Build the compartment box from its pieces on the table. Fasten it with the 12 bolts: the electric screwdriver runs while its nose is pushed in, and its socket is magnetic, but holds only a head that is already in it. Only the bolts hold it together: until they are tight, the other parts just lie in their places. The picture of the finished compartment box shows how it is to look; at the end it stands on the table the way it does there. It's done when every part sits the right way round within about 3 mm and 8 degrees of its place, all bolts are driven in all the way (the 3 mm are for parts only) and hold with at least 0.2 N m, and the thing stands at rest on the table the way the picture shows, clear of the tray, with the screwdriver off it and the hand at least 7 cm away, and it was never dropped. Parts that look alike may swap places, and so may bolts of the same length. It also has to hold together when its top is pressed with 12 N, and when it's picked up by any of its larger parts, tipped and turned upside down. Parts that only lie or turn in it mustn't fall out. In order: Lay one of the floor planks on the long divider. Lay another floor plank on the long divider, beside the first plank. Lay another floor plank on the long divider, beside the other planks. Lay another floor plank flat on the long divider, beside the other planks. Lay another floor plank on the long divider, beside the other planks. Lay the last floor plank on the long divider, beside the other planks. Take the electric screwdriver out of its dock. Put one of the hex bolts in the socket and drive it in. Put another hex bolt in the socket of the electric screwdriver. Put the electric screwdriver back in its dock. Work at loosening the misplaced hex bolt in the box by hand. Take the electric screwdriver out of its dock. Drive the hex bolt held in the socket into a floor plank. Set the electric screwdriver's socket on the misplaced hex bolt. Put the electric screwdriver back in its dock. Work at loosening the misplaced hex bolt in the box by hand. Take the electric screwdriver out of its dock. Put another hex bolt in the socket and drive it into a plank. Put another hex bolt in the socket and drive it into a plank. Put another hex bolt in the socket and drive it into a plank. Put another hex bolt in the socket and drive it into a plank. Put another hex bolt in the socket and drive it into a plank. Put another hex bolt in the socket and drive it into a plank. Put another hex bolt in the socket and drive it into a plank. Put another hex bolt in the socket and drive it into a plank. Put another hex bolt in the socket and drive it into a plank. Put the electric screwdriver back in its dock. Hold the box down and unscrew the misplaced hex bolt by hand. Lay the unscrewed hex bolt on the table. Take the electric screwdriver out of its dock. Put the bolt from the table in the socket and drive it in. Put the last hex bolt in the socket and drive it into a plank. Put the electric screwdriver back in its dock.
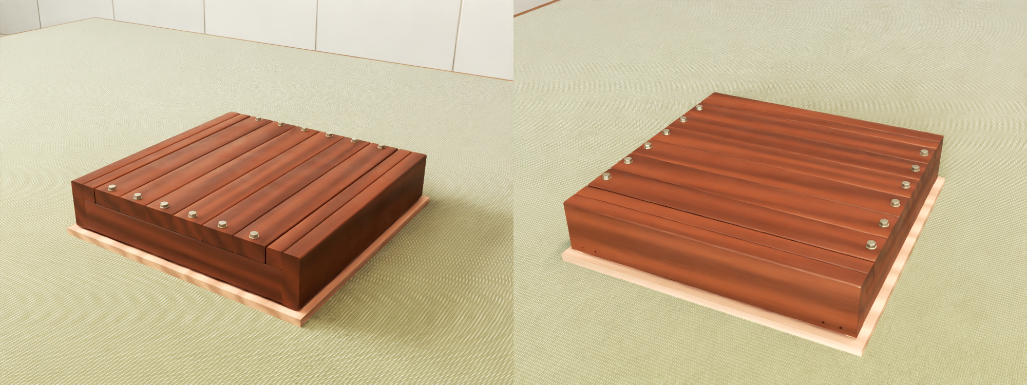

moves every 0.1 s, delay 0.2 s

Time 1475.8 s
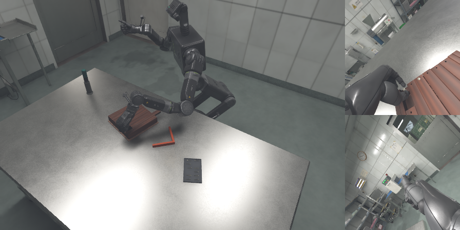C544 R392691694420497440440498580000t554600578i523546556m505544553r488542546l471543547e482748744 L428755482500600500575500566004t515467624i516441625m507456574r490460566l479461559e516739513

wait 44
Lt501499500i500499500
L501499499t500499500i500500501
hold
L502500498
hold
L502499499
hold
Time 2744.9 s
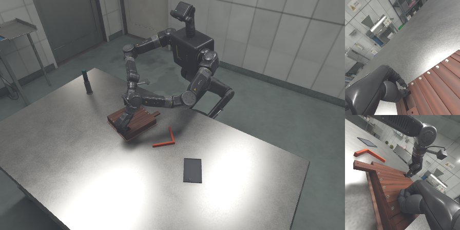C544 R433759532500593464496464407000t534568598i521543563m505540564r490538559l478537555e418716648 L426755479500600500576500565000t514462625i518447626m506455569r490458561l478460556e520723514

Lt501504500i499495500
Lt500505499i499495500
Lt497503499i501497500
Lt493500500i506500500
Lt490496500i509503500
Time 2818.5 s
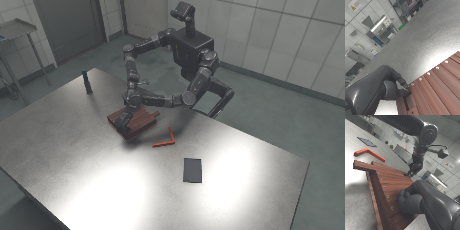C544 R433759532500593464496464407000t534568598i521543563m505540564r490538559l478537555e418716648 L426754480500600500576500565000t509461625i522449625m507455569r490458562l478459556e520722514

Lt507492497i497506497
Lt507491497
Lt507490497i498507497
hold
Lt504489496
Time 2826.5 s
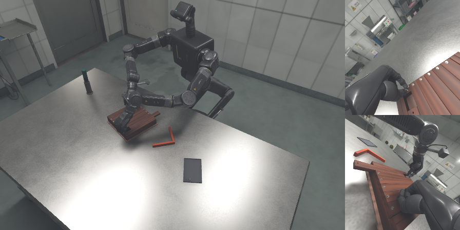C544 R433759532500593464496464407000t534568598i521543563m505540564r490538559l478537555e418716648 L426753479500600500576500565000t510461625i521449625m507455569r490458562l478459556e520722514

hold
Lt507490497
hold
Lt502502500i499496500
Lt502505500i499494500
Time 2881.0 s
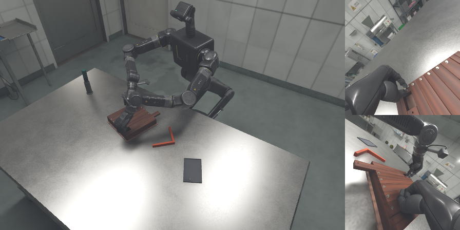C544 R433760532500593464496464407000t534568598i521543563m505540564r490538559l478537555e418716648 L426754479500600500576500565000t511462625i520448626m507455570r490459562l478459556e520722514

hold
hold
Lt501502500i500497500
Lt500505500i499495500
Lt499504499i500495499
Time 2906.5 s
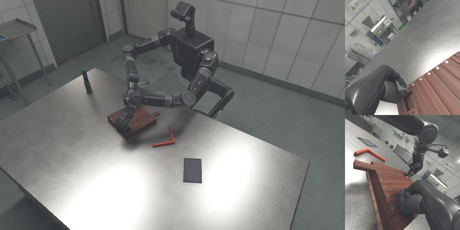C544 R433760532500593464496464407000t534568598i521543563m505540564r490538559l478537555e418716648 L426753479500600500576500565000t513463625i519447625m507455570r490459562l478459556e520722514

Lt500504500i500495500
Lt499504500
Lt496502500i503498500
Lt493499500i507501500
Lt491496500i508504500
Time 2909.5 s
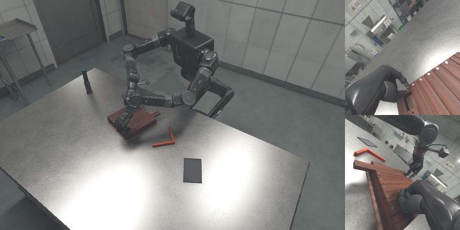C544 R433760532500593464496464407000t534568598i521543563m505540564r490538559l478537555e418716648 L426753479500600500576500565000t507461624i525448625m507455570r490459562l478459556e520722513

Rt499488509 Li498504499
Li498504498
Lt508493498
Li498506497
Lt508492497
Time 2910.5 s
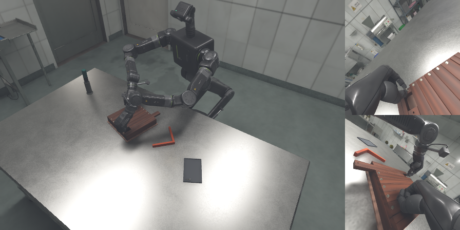C544 R433760532500593464495464407000t534568598i521543563m505540564r490538559l478537555e418716648 L426753479500600500576500565000t513463624i517447625m507455570r490459562l478459556e520722513

Li500495500
Lt496502499i504498500
Lt492498500i507501501
Lt490495500i508504500
Lt494494500i505505500
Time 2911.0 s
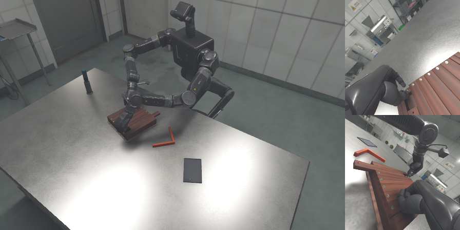C544 R433760532500593464495464407000t534568598i521543563m505540564r490538559l478537555e418716648 L426753479500600500576500565004t515467624i516442625m507455570r490459562l478459556e520722513

Lt501493500i501506499
Lt506491499i497508498
Lt508491498i496510497
Lt508495499i496506499
Lt508495499
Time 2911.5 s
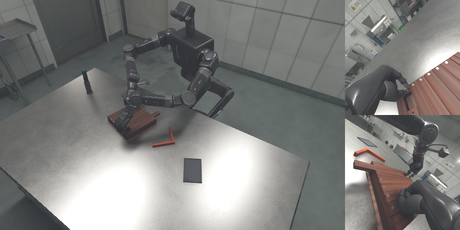C544 R433760532500593464495464407000t534568598i521543563m505540564r490538559l478537555e418716648 L426753479500600500576500565000t508460625i524449625m507455570r490459562l478459556e520722513

Li498505498
Lt507493498i498506497
Lt507492497i498506497
Lt508491497i498505497
Li499504497
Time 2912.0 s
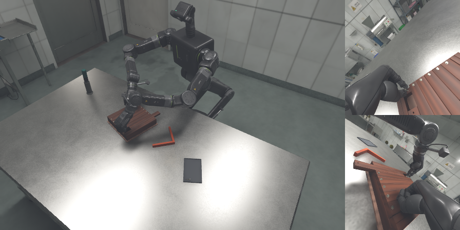C544 R433760532500593464495464407000t534568598i521543563m505540564r490538559l478537555e418716648 L426753479500600500576500565000t510463625i520450625m507455570r490459562l478459556e520722513

Lt506489496i499504497
Li500501498
Lt499502500i498490502
Lt499505500i498487502
Lt499506500
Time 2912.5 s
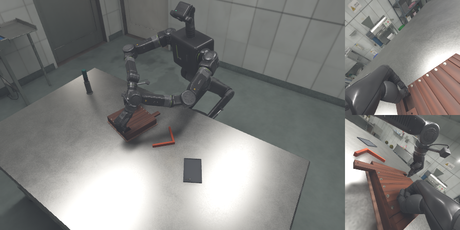C544 R433760532500593464495464407000t534568598i521543563m505540564r490538559l478537555e418716648 L426753480500600500576500565000t516462624i518455623m507455570r490459562l478459556e519722514

L502500498t496503500i502495501
L500498500t492500500i506500500
Lt491496500i509503500
Lt492495500i507504500
Lt498494500i502505499
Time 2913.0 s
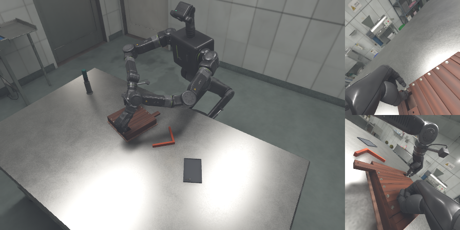C544 R433760532500593464495464407000t534568598i521543563m505540564r490538559l478537555e418716648 L426753479500600500576500565004t512467624i519442626m507455570r490459562l478459556e520722513

Lt503492499i497508498
Rt498487510 Lt507490498i495510497
Lt509494499i497506498
hold
Li499503499
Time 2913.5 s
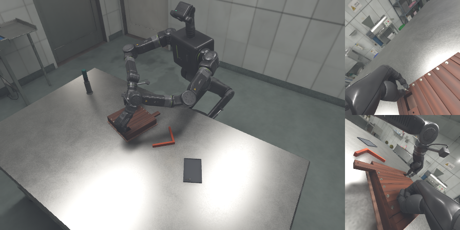C544 R433760532500593464495464407000t534568598i521543563m505540564r490538559l478537555e418716648 L426753479500600500576500565000t508459624i522450625m507455570r490459562l478459556e520722513

Lt508495498i498504498
Lt508494498
Lt508493497i498506497
Li498506497
Lt508492497
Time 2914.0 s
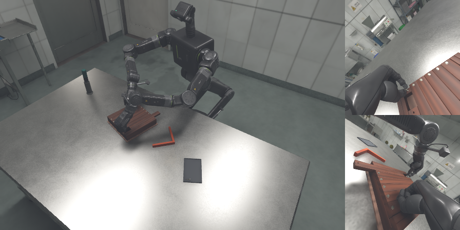C544 R433760532500593464495464407000t534568598i521543563m505540564r490538559l478537555e418716648 L426752479500600500576500565000t510461624i520449625m507455570r490459562l478459556e520722513

hold
Lt504501500i499498501
Rt499488510 Lt503503500i499495500
Lt502505500i499494500
Lt499504500i500496500
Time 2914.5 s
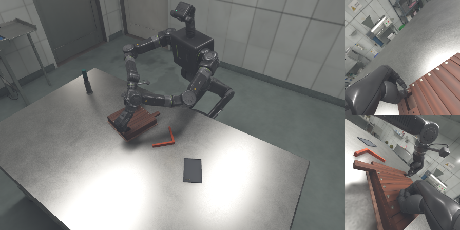C544 R434760532500593464495464407000t534568598i521543563m505540564r490538559l478537555e418716648 L426752479500600500576500565000t514463624i517447625m507455570r490459562l478459556e520722513

Lt495501500i504498500
Lt492497500i508502500
Lt491495500i508504500
Rt499488509 Lt495494500i504505500
Lt501493499i499507499
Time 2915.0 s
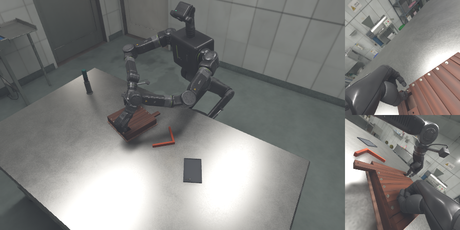C544 R433760532500593464495464407000t534568598i521543563m505540564r490538559l478537555e418716648 L426753479500600500576500565003t510466624i521442625m507455570r490459562l478459556e520722513

Lt506491499i496509498
Lt509491498i496509497
Lt508495500i497504499
Lt508496499
hold
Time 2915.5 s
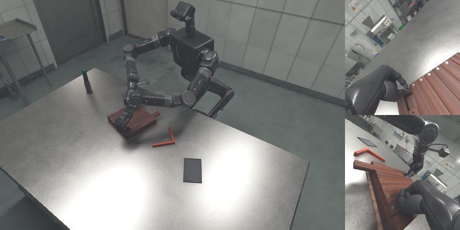C544 R433760532500593464495464407000t534568598i521543563m505540564r490538559l478537555e418716648 L426753479500600500576500565000t508459624i522451625m507455570r490459562l478459556e520722513

Lt508494498
Li499505498
Li498505497
Lt507493498i498506497
hold
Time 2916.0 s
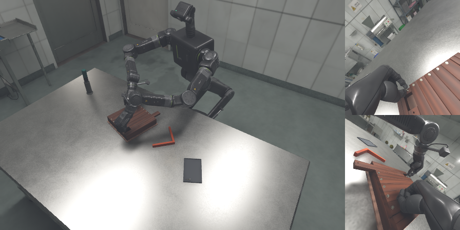C544 R433760532500593464495464407000t534568598i521543563m505540564r490538559l478537555e418716648 L426752479500600500576500565000t510461624i520449625m507455570r490459562l478459556e520722513

Lt507492497i500506498
Lt501502499i500497500
Lt499505500i501494500
Li502495500
Lt497502500i503497500
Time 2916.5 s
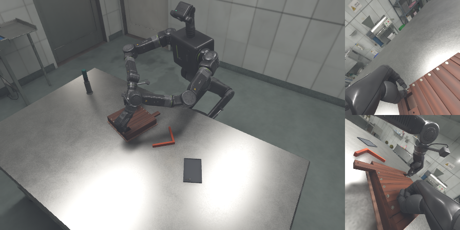C544 R433760532500593464495464407000t534568598i521543563m505540564r490538559l478537555e418716648 L426752479500600500576500565000t512463624i518447625m507455570r490459562l478459556e520722513

Lt495498500i505501500
Lt494496500i506503500
Lt496495500i504504500
Lt500495500i500505500
Lt505492499i496508499
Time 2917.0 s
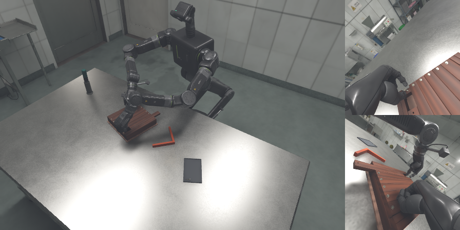C544 R433760532500593464495464407000t534568598i521543563m505540564r490538559l478537555e418716648 L426753479500600500576500565001t508465624i523443625m507455570r490459562l478459556e520722513

Lt508491498i495510497
Lt509495499i497506498
hold
Li499503499
hold
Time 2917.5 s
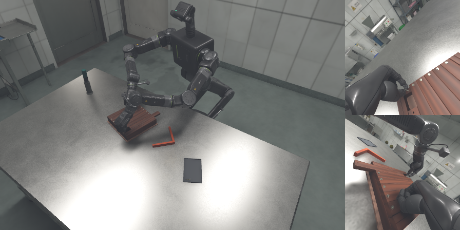C544 R433760532500593464495464407000t534568598i521543563m505540564r490538559l478537555e418716648 L426753479500600500576500565000t508460624i522451625m507455570r490459562l478459556e520722513

Rt498488510
hold
hold
Li498505498
hold
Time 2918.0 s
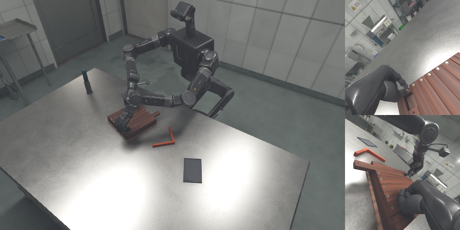C544 R434760532500593464496464407000t534568598i521543563m505540564r490538559l478537555e418716648 L426753479500600500576500565000t510461625i521449626m507455570r490459562l478459556e520722513

Lt504492498i499506497
Rt499488509 Lt501496498i502502498
Lt497501499i504497499
Lt497503500i504496501
Lt499504500i501495501
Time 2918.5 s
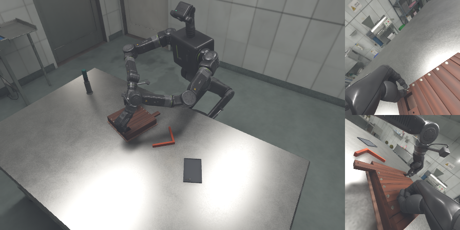C544 R434760532500593464495464407000t534568598i521543563m505540564r490538559l478537555e418716648 L426752479500600500576500565000t510461625i520449625m507455570r490459562l478459556e520722513

Lt503504500i497496500
Lt506504500i494496500
Lt506503500i494497500
Lt499499500i500500501m500500501
Lt502499500i498499500m500501504r500500502l500501501
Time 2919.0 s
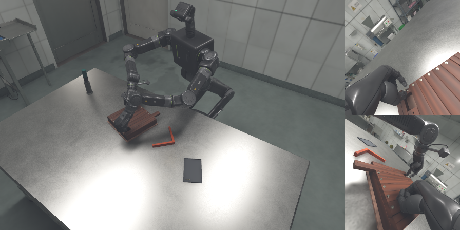C544 R433760532500593464495464407000t534568598i521543563m505540564r490538559l478537555e418716648 L426753479500600500576500565002t509466624i522443625m507455570r490459562l478459556e520722513

Li497499500l500500502
Li497498500m499501503r500500502l500500502
Lt502502500i499498500l500500501
Lr500501501l500501501
Lt500501500r500501501l501501501
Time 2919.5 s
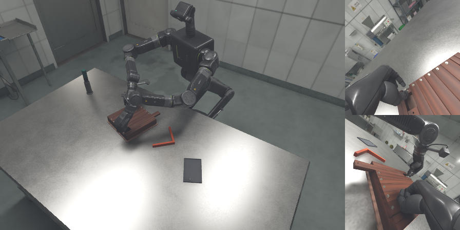C544 R433760532500593464496464407000t534568598i521543563m505540564r490538559l478537555e418716648 L426753479500600500576500565003t514466624i516440626m507456573r490459564l478460558e520722513

Lr500501501l501501501
hold
hold
hold
hold
hold
hold
hold
hold
hold
hold
hold
hold
hold
hold
hold
Rt498488510
hold
hold
hold
hold
hold
hold
hold
hold
hold
hold
hold
Rt499488509
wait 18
Rt498488510
hold
hold
hold
Rt498488509
hold
hold
hold
hold
hold
hold
hold
hold
hold
hold
hold
hold
hold
hold
hold
Rt499488510
hold
L501501500
hold
L501501500
L501501501
hold
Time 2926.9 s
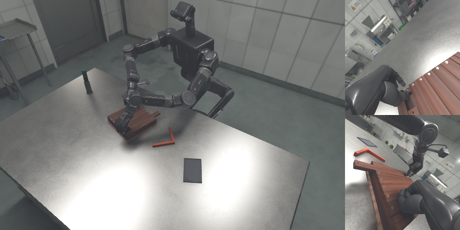C544 R433760532500593464496464407000t534568598i521543563m505540564r490538559l478537555e418716648 L426753479500600500576500565005t515468624i516439625m506456574r490460566l479461559e520722513

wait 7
Rt498488509
hold
Lt500498500i500503500
Lt500496500i500505500
Lt500496500i500505500
Lt500496500i500505500
Lt500496500i501505500
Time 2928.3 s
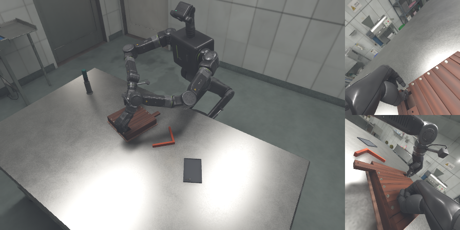C544 R434760532500593464496464407000t534568598i521543563m505540564r490538559l478537555e418716648 L427754479500600500576500565002t515466624i516442626m506456574r490460566l479461559e520722513

Lt500499499i500503499
Lt501495498i501506497m500500499r500500499l500500499
Lt501492497i501509496m501500497r500500497l500500497
Li501508497
Lm500500497r500500497l501500497
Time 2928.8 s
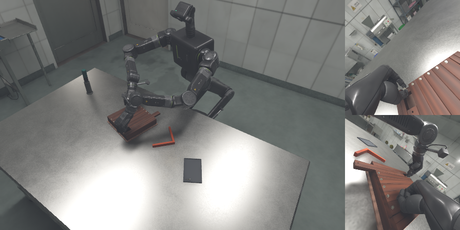C544 R434760532500593464496464407000t534568598i521543563m505540564r490538559l478537555e418716648 L427754479500600500576500565000t515464624i516446626m506456574r490460566l479461559e520722513

Lm500500497r500500497
Lm500500497l501499498
Lm500500497r500500497l500500498
Lm500500497l500500498
Lm500500497r500499497l500500498
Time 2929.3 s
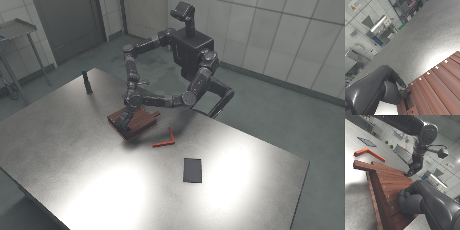C544 R434760532500593464496464407000t534568598i521543563m505540564r490538559l478537555e418716648 L427754480500600500576500565000t515463624i516446625m506456569r490460561l479461555e520722513

Lm500500497l500499498
Lm500500497r500499498
Lm500499498r500499498l500499499
Lm500499498r500499499l500499499
Lr500499499
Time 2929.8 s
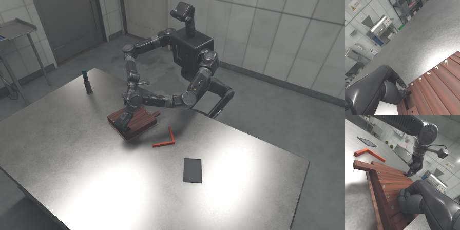C544 R434760532500593464496464407000t534568598i521543563m505540564r490538559l478537555e418716648 L427754480500600500576500565000t515463624i516446625m506456564r490459557l479460552e520722513

Lr500498499
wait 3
Rt499489510
hold
Lt501490497i501509497
Lt501498499i501502499m500500501r500500501l500500501
Lt499505500i500495500m500500502r500501502l500501502
Lt498505500i502496500m500500503r500501502
Rt498488509 Lt495502500i505498500m500500503r500501502l501501502
Lt492498500i507501500r500500502
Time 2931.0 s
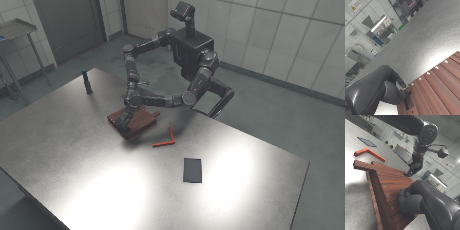C544 R433760532500593464496464407000t534568599i521543563m505540564r490538559l478537555e418716648 L427754479500600500576500565000t515464624i517445625m507455564r490457557l478459552e520722513

Lt492495500i507504500m500500502l501500502
Lt496495500i504505500r500500501
Lt501493500i499507499r500500501l500500501
Lt506491499i496509498m500500501
Lt507491498i495510497r500500501l500500501
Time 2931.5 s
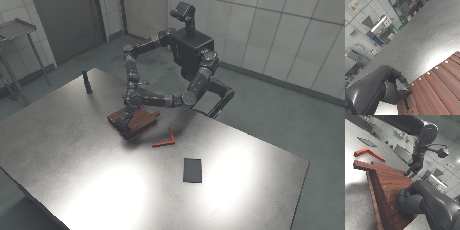C544 R434760532500593464496464407000t534568598i521543563m505540564r490538559l478537555e418716648 L427754479500600500576500565000t507464624i526445626m507455567r490458560l479460554e520722513

Lt508495499i497505498
hold
Lt507494498i498505498m500500501
Lt506493497i498505498
R499517503 Li498506497
